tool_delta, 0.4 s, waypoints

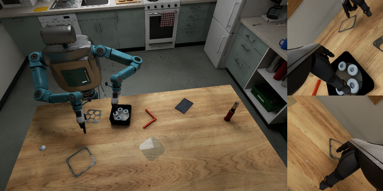R -446 1019 634, 1 100 -2, 19 -2 -98, 72, tips 15 -12 123, 15 105 124, 6 44 74. L -237 1004 784, 0 100 1, 6 -1 100, 71, tips 15 13 123, 16 -103 125, 6 -44 74. Base. Camera 1902, -2 75 67, 100 3 0

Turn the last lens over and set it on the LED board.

R501500500500500500499t500500499i500500500m500500500 L499501500500500500501t500500500i500498499m500501500 B508470448
